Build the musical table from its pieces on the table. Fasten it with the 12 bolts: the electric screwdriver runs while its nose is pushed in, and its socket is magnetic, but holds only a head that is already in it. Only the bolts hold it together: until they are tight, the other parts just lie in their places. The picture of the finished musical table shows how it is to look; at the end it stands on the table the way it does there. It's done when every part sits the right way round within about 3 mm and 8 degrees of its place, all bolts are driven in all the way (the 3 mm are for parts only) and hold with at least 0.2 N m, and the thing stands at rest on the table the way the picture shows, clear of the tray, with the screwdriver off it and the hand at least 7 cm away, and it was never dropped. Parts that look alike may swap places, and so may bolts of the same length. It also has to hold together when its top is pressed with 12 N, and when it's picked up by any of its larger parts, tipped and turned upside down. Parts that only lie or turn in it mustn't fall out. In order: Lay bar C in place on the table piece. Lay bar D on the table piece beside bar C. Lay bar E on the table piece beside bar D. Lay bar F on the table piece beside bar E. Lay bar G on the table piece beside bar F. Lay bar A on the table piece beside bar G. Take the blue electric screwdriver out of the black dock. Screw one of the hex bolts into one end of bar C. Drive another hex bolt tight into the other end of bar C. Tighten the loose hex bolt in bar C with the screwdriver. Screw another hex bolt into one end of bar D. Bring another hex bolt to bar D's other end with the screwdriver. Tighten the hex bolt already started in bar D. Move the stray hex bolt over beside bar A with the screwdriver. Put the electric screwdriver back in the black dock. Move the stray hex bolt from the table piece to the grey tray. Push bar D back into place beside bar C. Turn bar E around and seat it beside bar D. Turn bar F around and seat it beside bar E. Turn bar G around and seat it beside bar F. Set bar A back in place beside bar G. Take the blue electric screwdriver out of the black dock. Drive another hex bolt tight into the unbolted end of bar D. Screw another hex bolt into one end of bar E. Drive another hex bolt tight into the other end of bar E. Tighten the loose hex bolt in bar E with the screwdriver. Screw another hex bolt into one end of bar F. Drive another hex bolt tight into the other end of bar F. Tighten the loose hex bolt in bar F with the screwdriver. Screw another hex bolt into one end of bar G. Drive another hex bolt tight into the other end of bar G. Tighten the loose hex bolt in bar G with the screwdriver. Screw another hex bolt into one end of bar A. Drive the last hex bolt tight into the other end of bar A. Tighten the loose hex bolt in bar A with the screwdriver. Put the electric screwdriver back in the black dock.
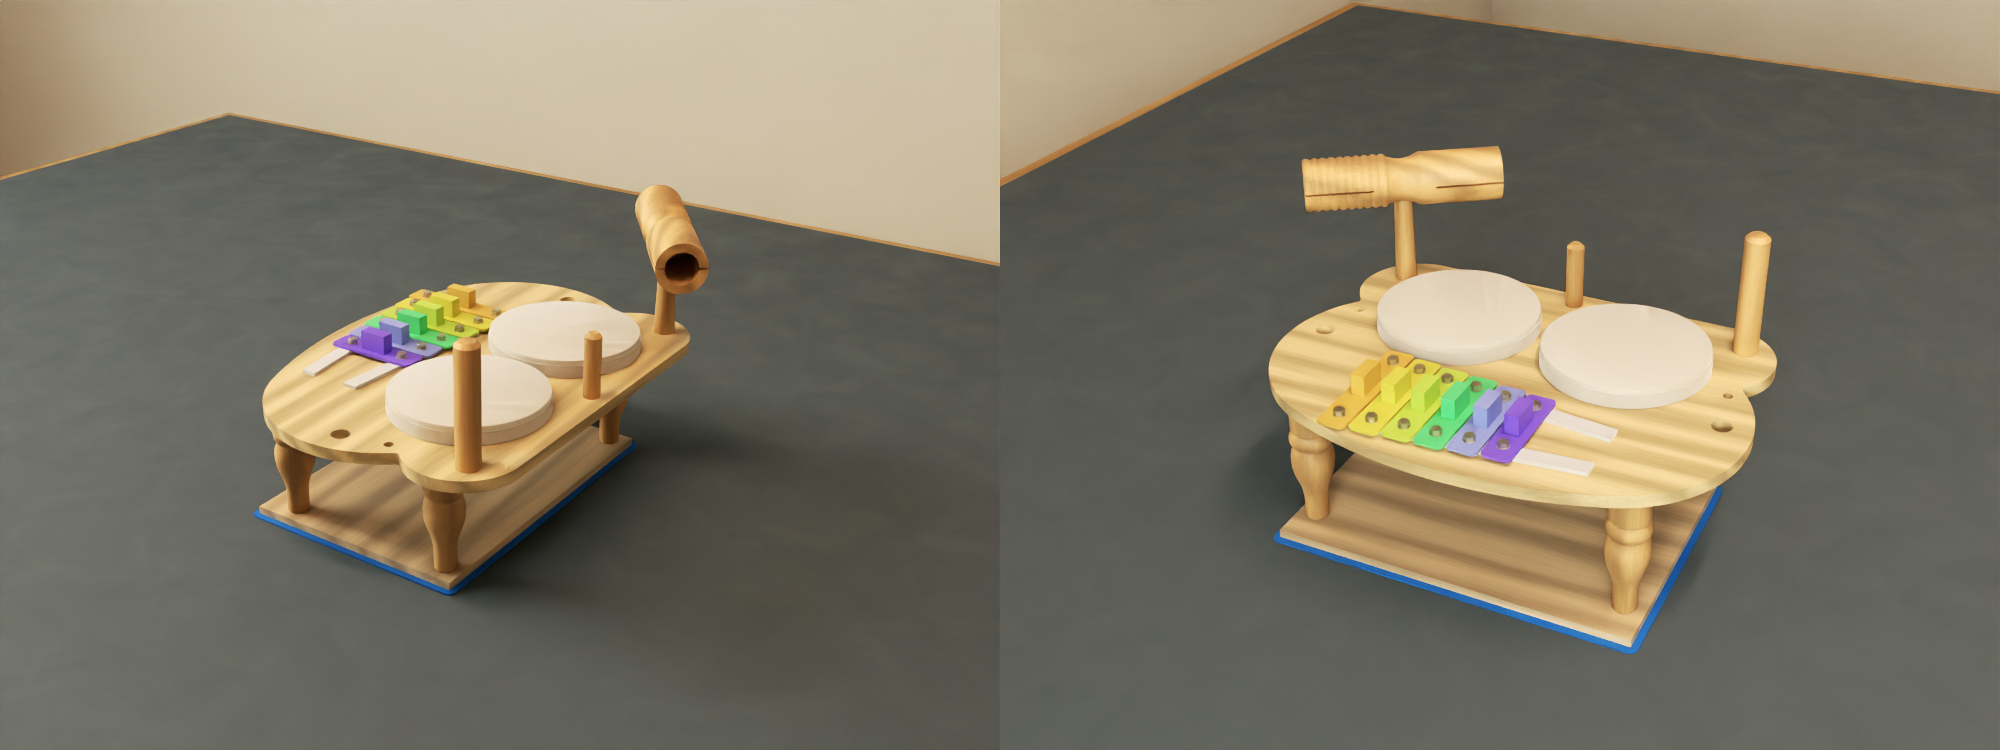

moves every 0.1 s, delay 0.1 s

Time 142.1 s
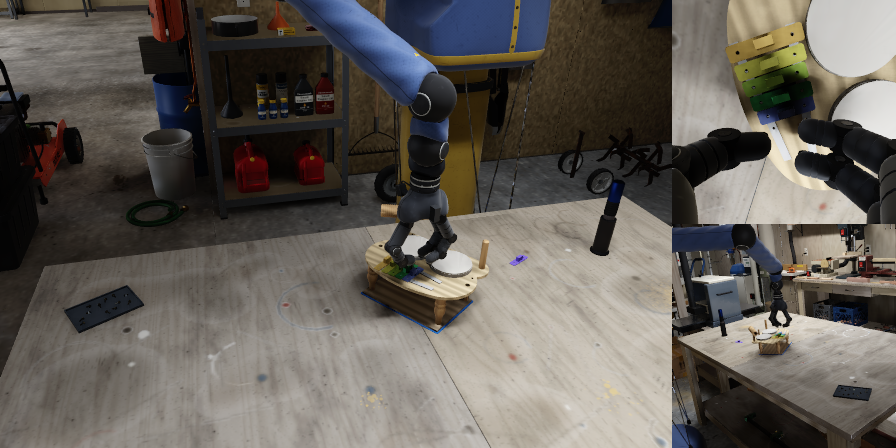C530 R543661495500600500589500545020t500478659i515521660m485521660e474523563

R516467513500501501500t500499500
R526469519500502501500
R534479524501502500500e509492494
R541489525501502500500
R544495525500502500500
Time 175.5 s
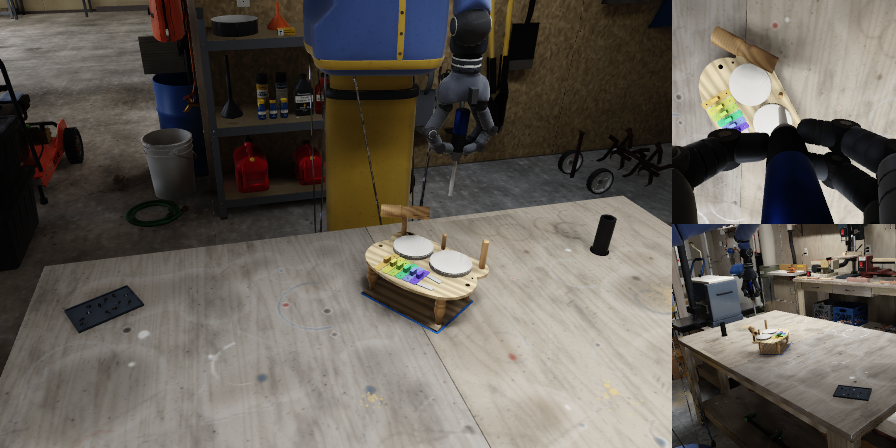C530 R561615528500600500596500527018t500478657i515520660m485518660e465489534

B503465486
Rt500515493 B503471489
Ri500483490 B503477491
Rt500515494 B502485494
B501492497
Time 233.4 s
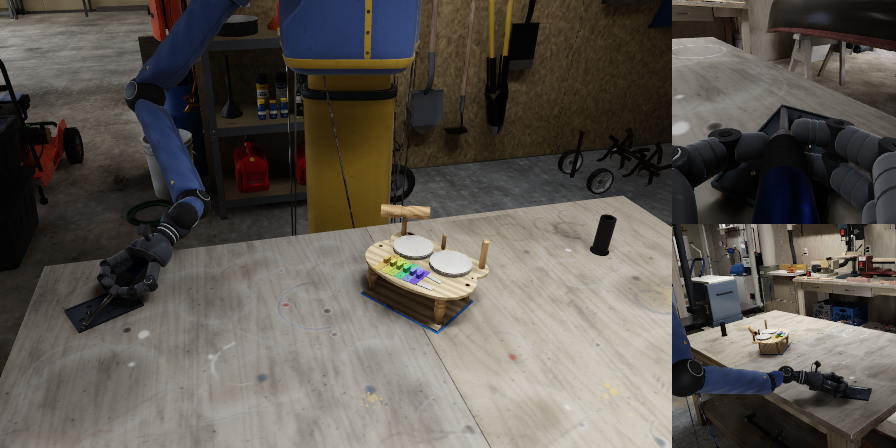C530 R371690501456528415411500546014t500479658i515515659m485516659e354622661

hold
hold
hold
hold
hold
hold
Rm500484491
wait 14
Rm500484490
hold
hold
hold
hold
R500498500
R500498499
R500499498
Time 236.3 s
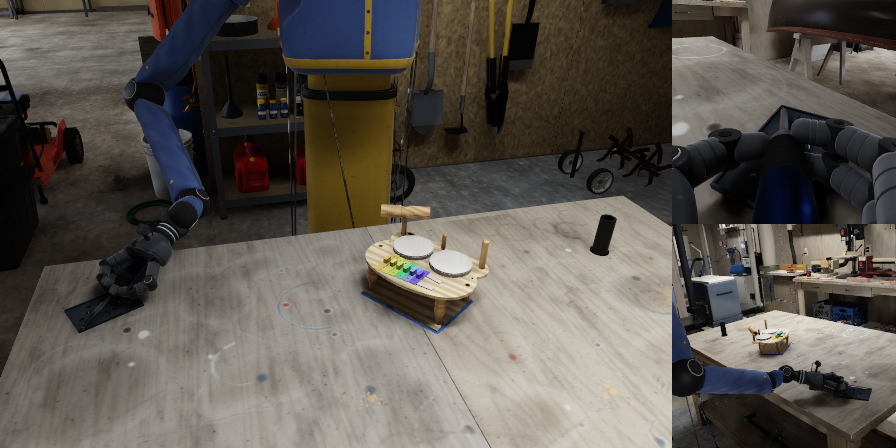C530 R371690501456529415411501546014t500479658i515515659m485516659e354621661

R500499498
R499499497
R499499497
R500499497
hold
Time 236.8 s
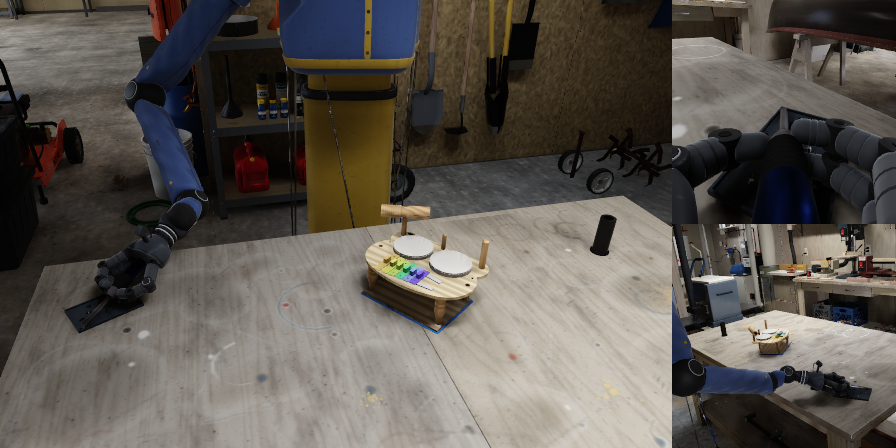C530 R371690500456529415411501546014t500479658i515515659m485516659e355622660

R500499497
R501499497
hold
R502498498
R502498497
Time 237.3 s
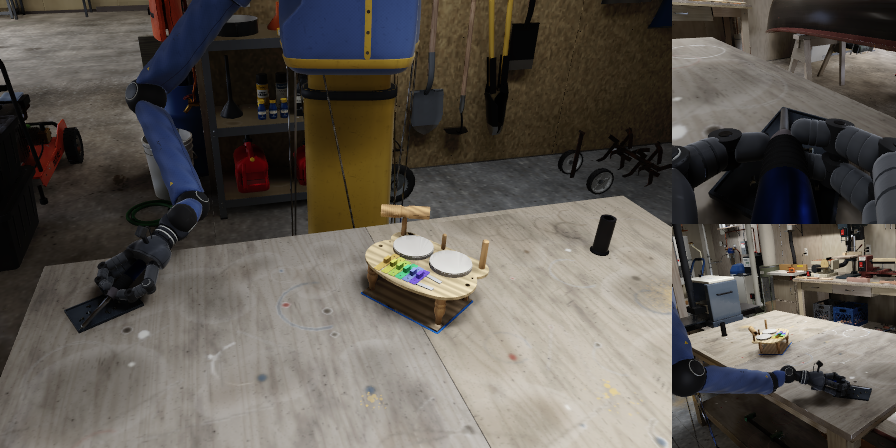C530 R371690499456528415411500546014t500479658i515515659m485516659e355622660

hold
R501499497
R500499497
R500499496
R499499496
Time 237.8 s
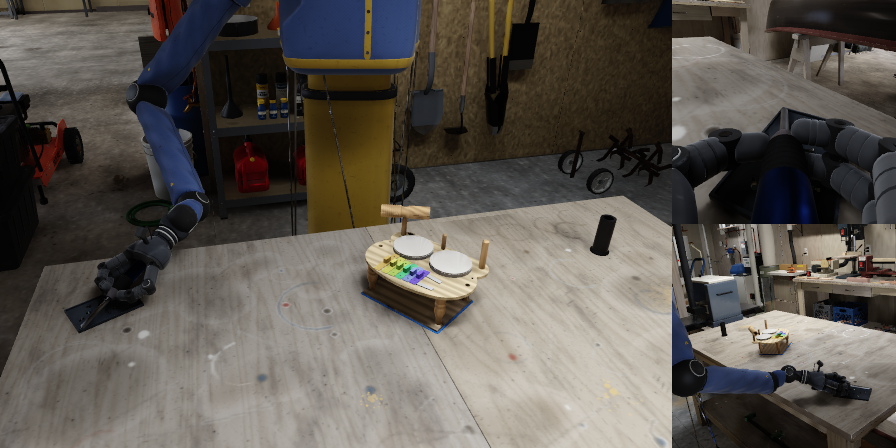C530 R371690499456528415411500546014t500479658i515515659m485516659e356623659

hold
hold
hold
hold
hold
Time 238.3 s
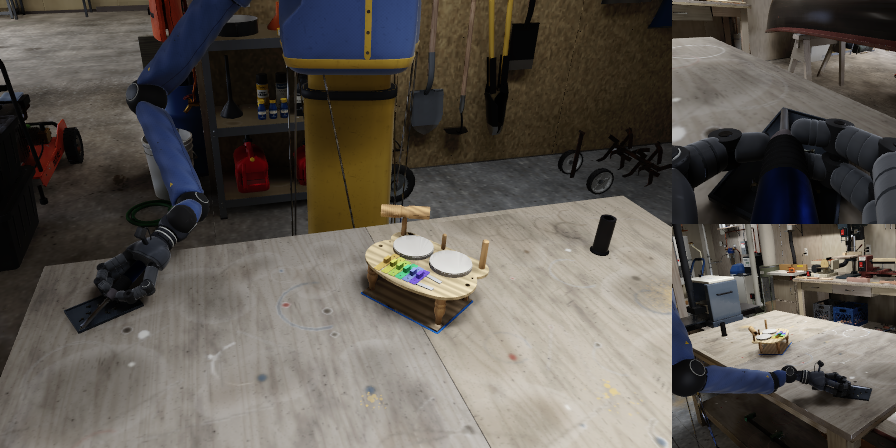C530 R371690498456528415411500546014t500479658i515515659m485516659e356623659

hold
hold
R500499498
hold
hold
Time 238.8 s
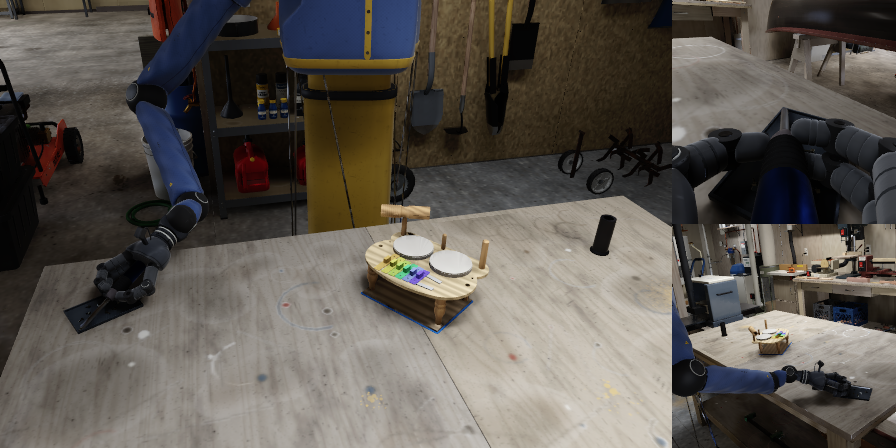C530 R371690498456528415411500546014t500479658i515515659m485516659e356623659

R501498499
R501498501
R501497502
R501496505
R501493512
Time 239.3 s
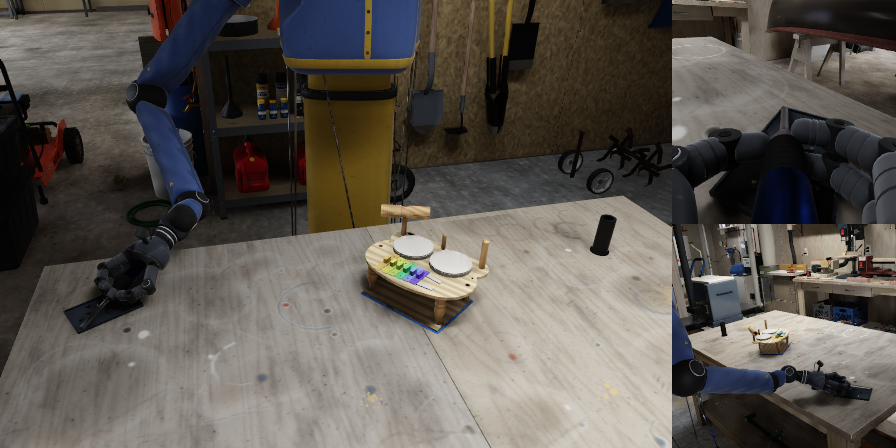C530 R371690499456529415411500546014t500479658i515515659m485516659e355622660

R501491517e490491509
R501492516
R501495510
R501496504
R501497501
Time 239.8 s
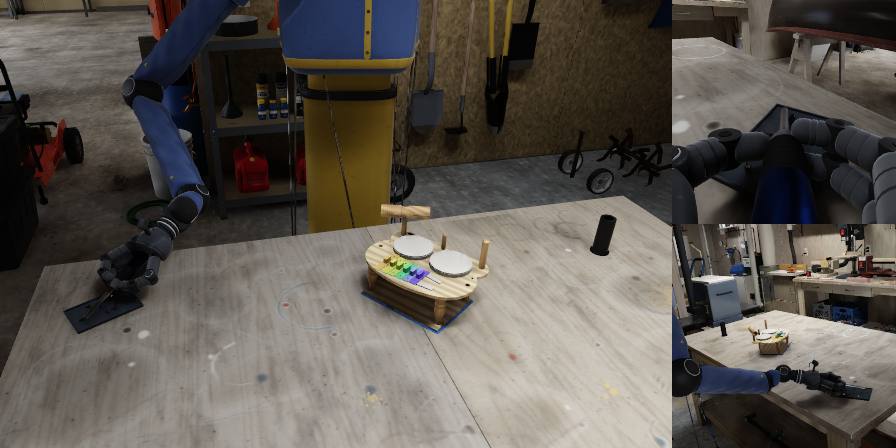C530 R371688505457529415411501546014t500479658i515515659m485516659e352620664

hold
hold
hold
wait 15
R501497501
R502488501
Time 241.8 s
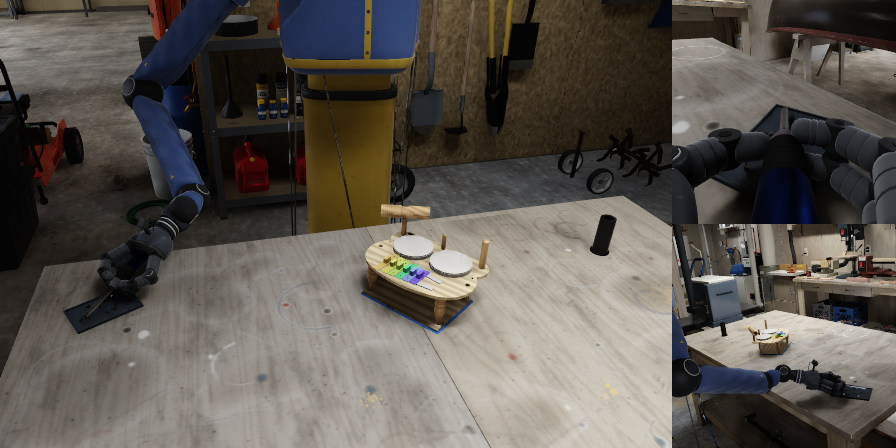C530 R371687505456529415411501546014t500479658i515515659m485516659e352620664

R505477501501499500500
R515471504503494499500e479478503
R526469508506489498500
R534470510509484498500
R540473509512479498500t500517490e459445500
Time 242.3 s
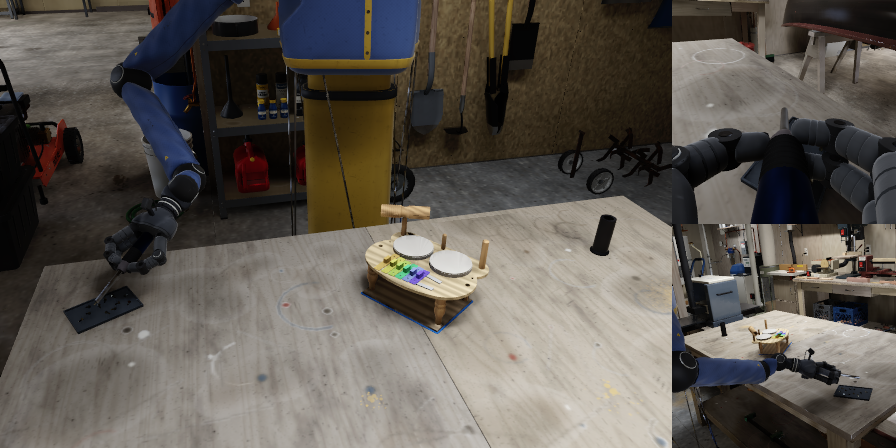C530 R381674507470537412405499532014t500478658i515515659m485516659e341607667

R541476506513477498500
R539478503514476499500
R537480502515475500500e470445482
R534481501516475500500
R533482499516475501500
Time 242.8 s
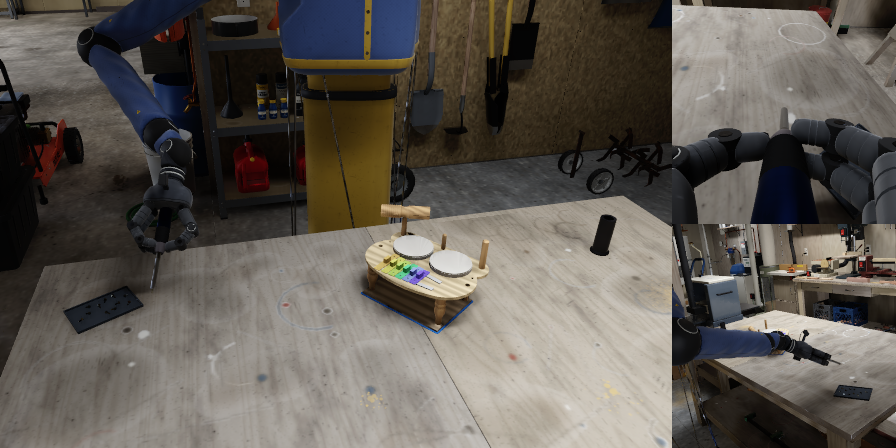C530 R401665509503556417400496494014t500479658i515515659m485516659e327586662

R531483498516475503500m500485491
R529484496515476504500
R527484493513478504500e508503464
R529485492512479505500
R532486494512480506500
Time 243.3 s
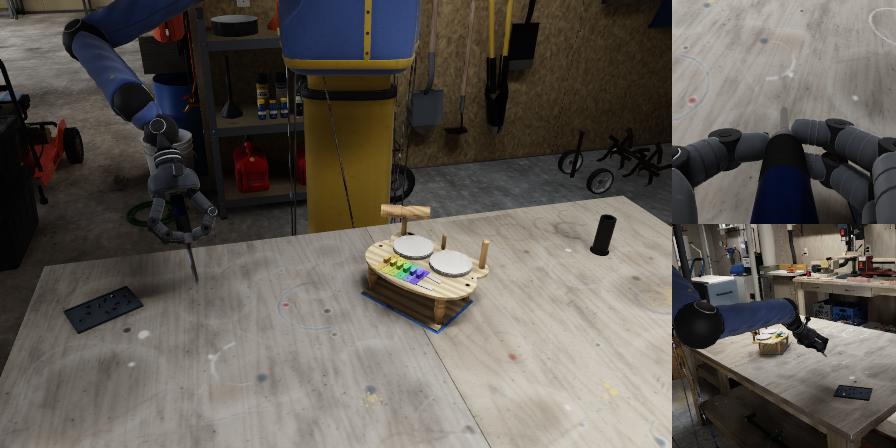C530 R418658507529575440412496452014t500479658i515515659m485516659e325578647

R535486493512480507500
R538486493511479508500
R540486492510479509500
R541486492510479510500e535501431
R542485491509478511500
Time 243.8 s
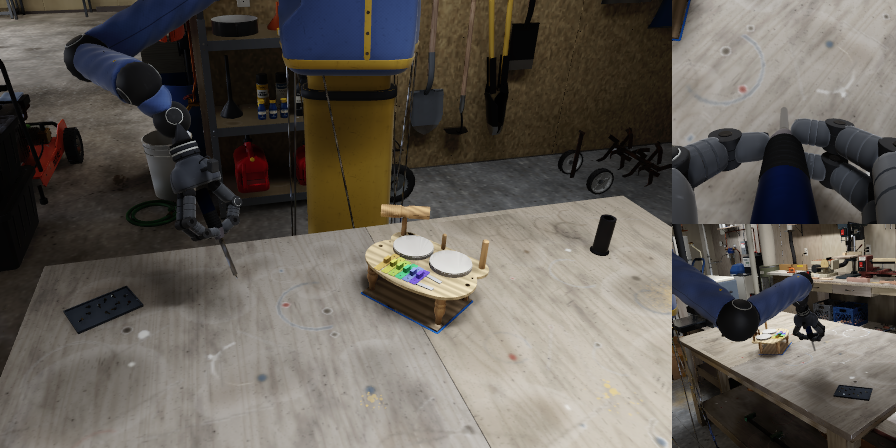C530 R437652504535588467437496423014t500479658i515515659m485516659e337583618

R538485492508480511500
R533488495506484509500
R529491497505486508500e527484456
R529492498504487508500e522471455
R530492498503487508500e522463455
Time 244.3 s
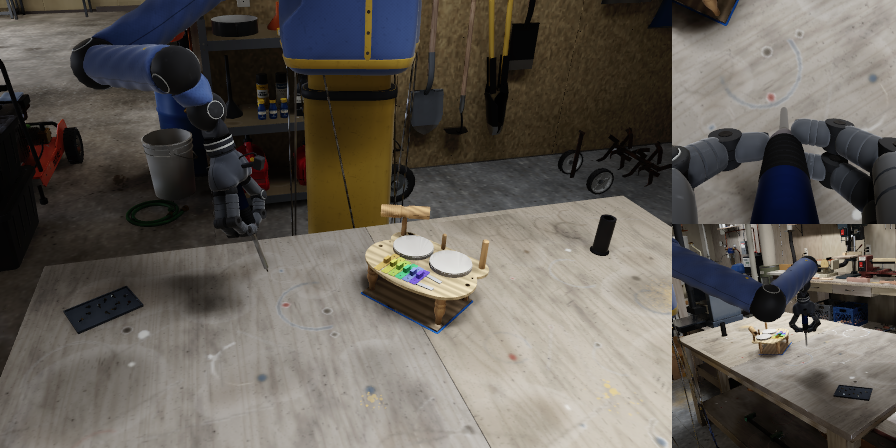C530 R455648501527596488465497406014t500479658i515515659m485516659e355579588

R532492499503486508500e525461455
R533491498503485508500e529459455
R537492500502484509500e535459455
R544490502501483510500e544456453
R548489504501482510500e552456454
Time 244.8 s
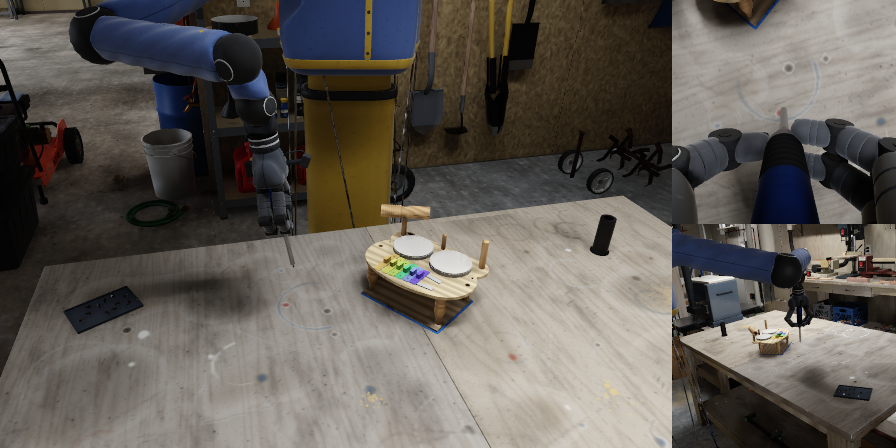C530 R473645500513599497494498400014t500479658i515515659m485516659e370558563

R551490506501481511500e559454456
R553490507500480509500e562449460
R551490507499480506500e557446468
R549489508500480503500e553446476
R549489510500481501500e552447481
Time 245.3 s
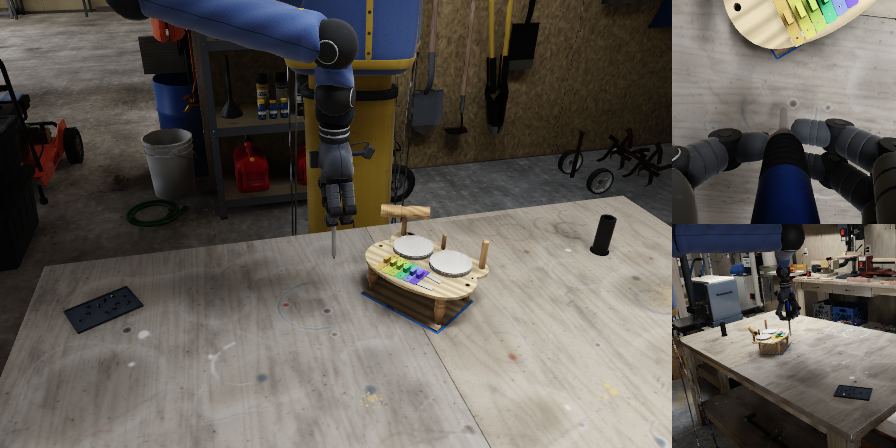C530 R500641503498600499531500405014t500479658i515515659m485515659e401531541

R547491509500484499500e550452487
R542499508501487499500e543474491
R531502504501491499500
R517508501500495499500m500486492
R507512501500498499500
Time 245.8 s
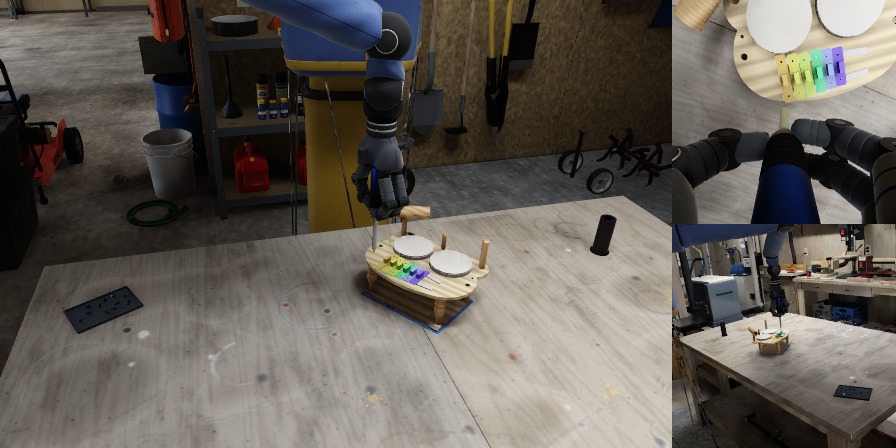C530 R521641506498600500553501415014t500479658i515515659m485515659e426512533

R502505501
hold
hold
hold
hold
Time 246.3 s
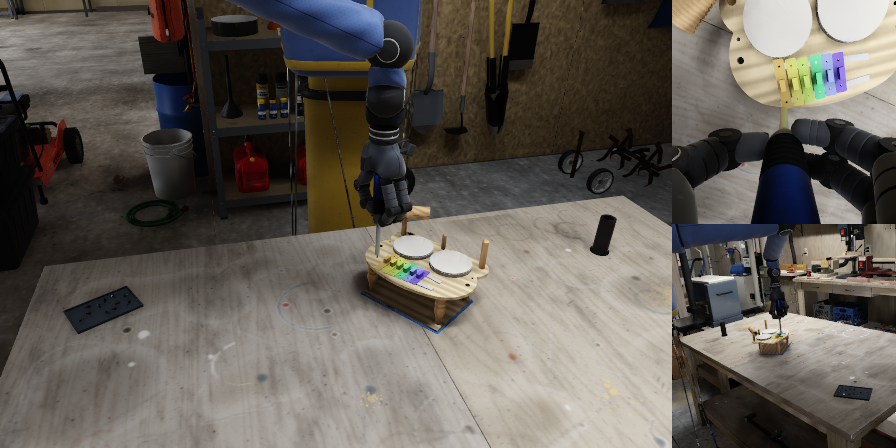C530 R522643506499600500554500416014t500479658i515515659m485515659e427515533

hold
hold
hold
R501498501
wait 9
R502500501
R503502500
R503503500
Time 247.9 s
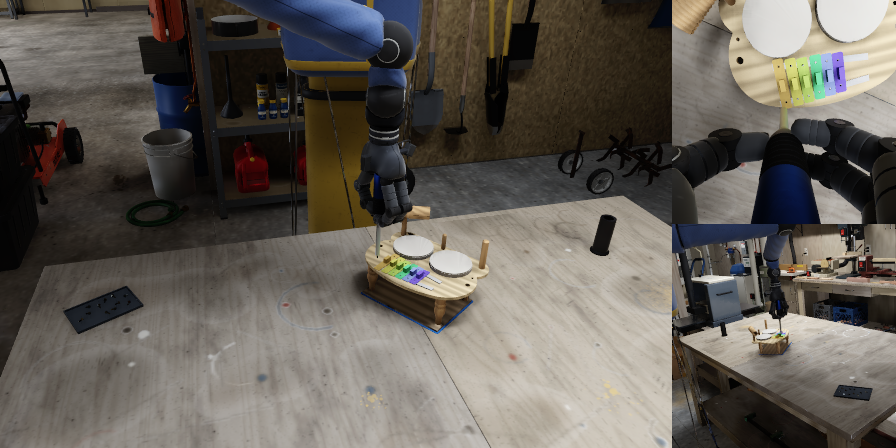C530 R522644506499600500554500416014t500479658i515515659m485515659e428515533

R503503501
R503503502
R503503501
R502503501
R501503501
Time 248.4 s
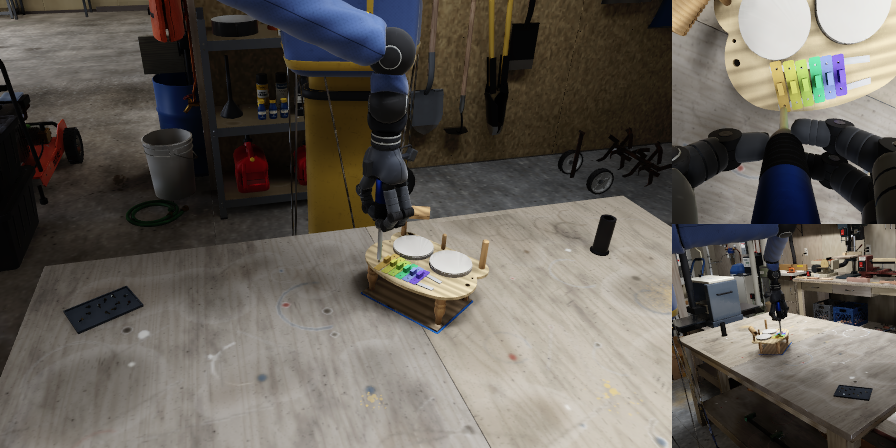C530 R523647506499600500554500416014t500479658i515515659m485515659e429517533

R501502501
R501502501
R502502500
hold
R502500501
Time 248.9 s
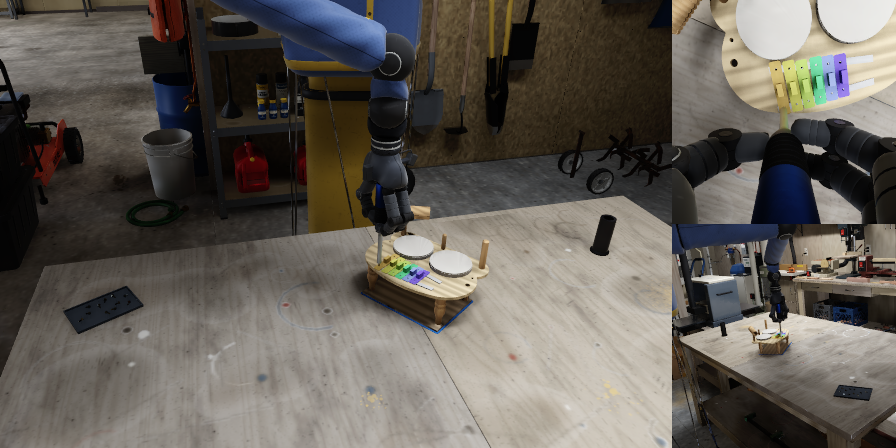C530 R523649506499600500554500416014t500479658i515515659m485515659e429519532

hold
R501500502
hold
R501500501
R502500500
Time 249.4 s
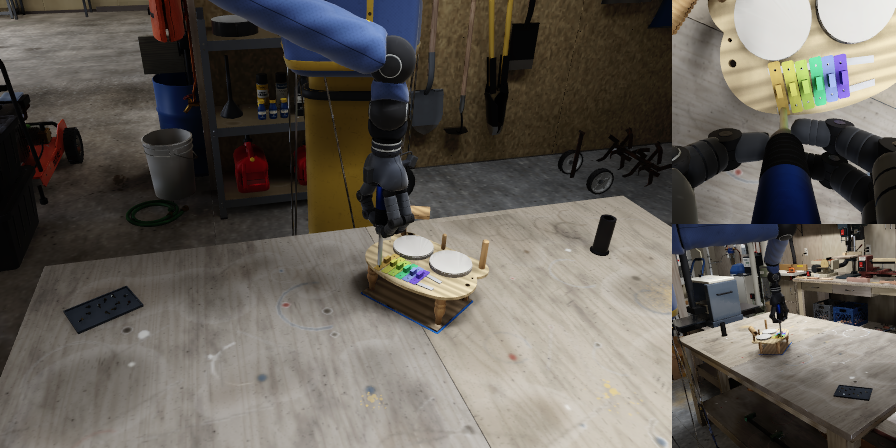C530 R523650506499600500554500416014t500479658i515515659m485515659e430519532

R501500501
hold
R500499502t500517490
R501500501
Rm500486493
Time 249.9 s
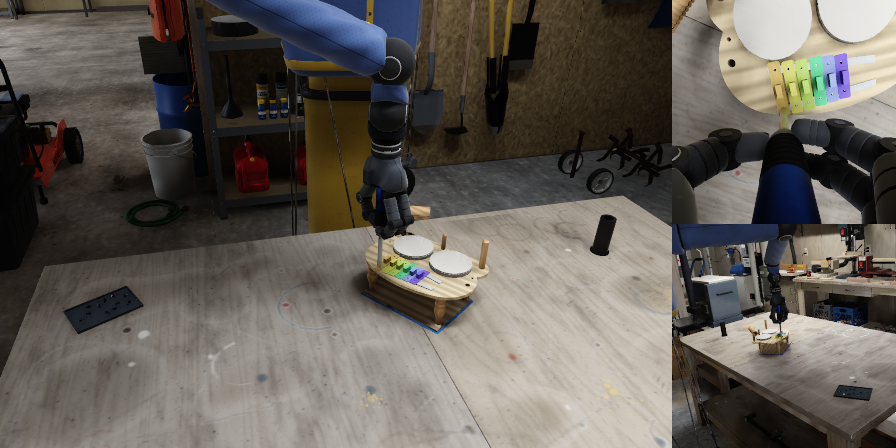C530 R523651506499600500554500416014t500479658i515515659m485515659e429520532

R501498501
hold
hold
hold
hold
hold
Ri500487494
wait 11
R502497501
hold
R501499501
R501501501
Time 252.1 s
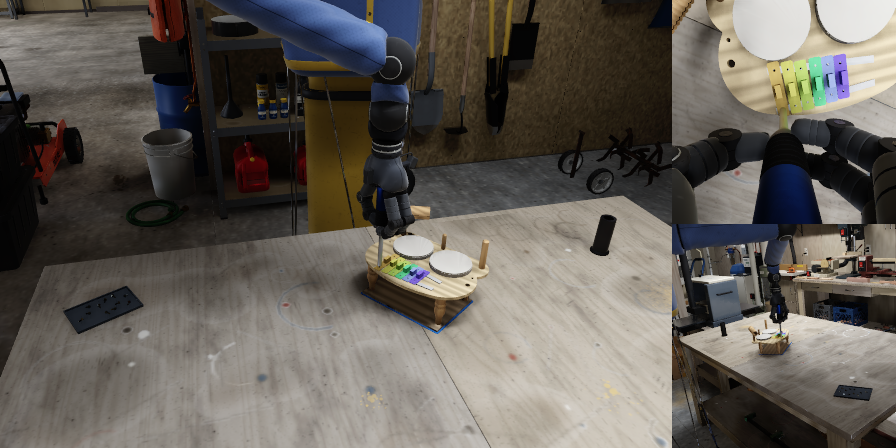C530 R523650506499600500554500416014t500479658i515515659m485515659e430520532

R501501501
R501502501
R501503500
R501503500
R502502501
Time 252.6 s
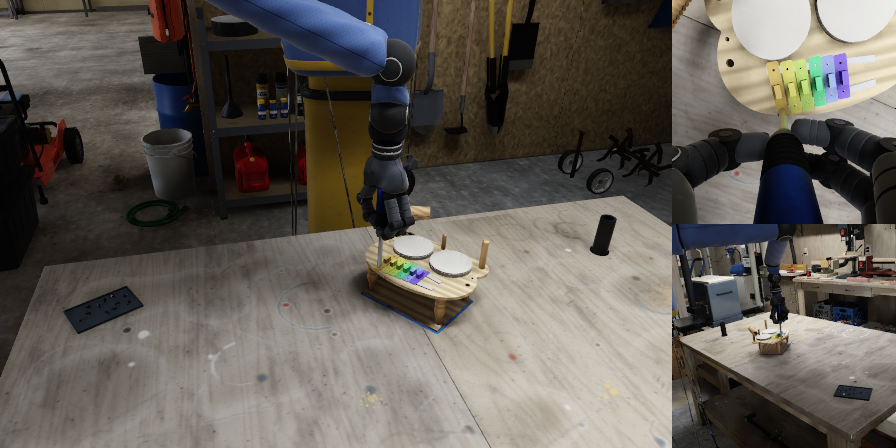C530 R524651505499600500554500416014t500479658i515515659m485515659e430521532

hold
R501501502
R500501502
R499501502
R499502501
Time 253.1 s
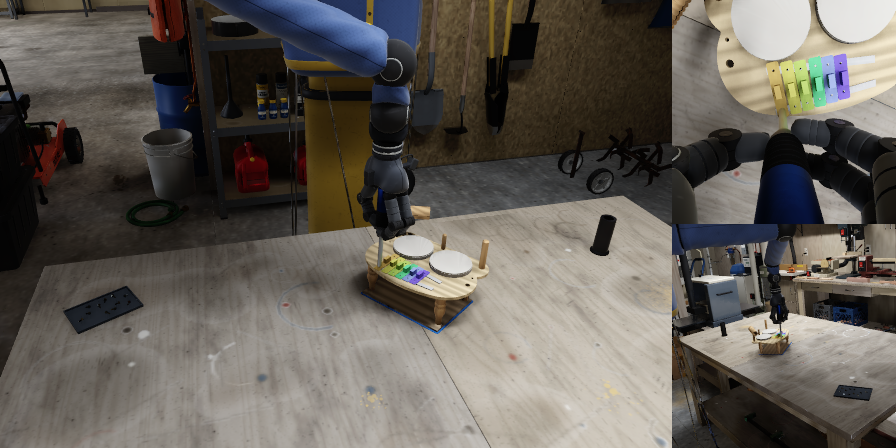C530 R524651506499600499554500416014t500479658i515515659m485515659e430521532

hold
hold
R500502500
hold
R501501502
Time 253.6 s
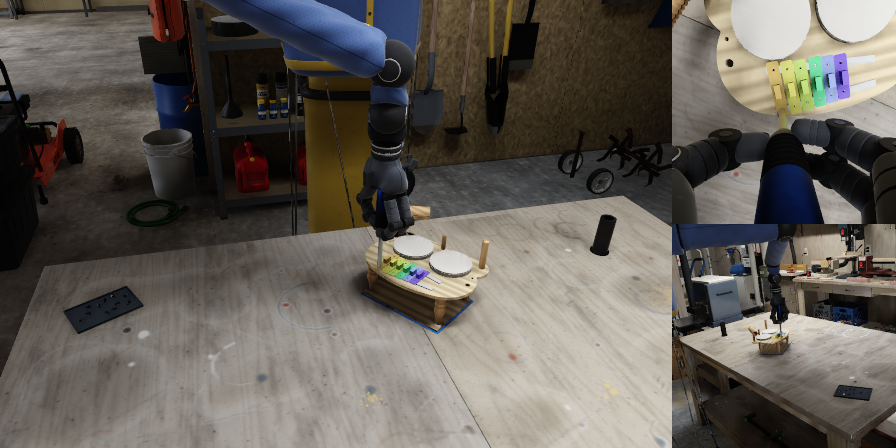C530 R523652505499600500554500416014t500479658i515515659m485515659e430521532

Ri500487493
R501501502
hold
hold
hold
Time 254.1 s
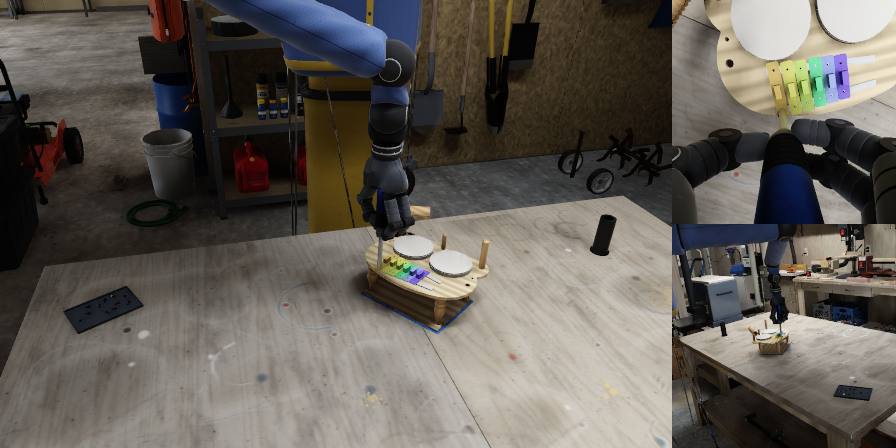C530 R524651506499600499554500416014t500479658i515515659m485515659e430521532

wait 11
Rt500517491
R500500501
hold
R500499501m500487493
hold
R500498501
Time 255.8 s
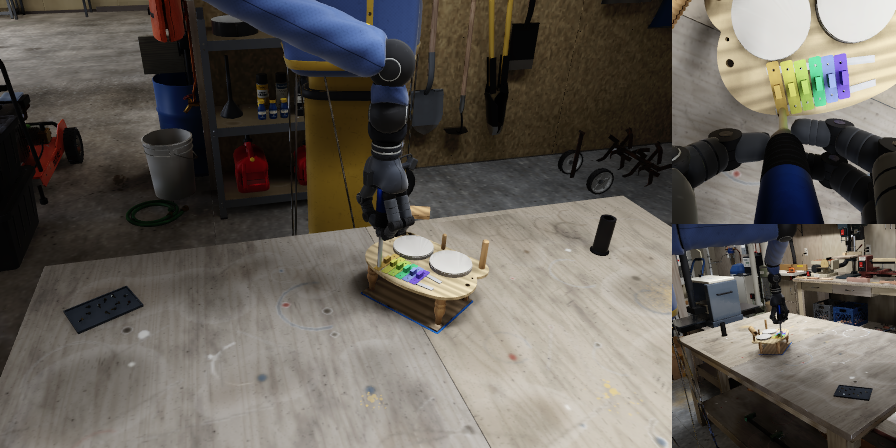C530 R523651506499600499554500416014t500479658i515515659m485515659e429521532

R501497501
R501496501
R501494502
R501493502
R501494501
